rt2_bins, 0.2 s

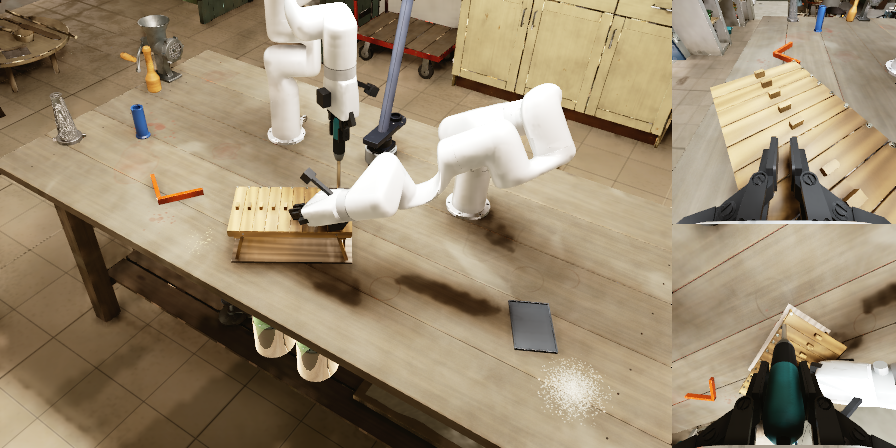R 325 60 301, 0 0 -100, 41 91 0, 31. L 486 53 140, 5 -87 -49, -100 -6 0, 12. Camera 1419 793 1126, -63 -42 -65, -56 83 0

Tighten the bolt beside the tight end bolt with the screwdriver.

0 128 128 126 128 128 128 254 128 128 128 128 128 128 220
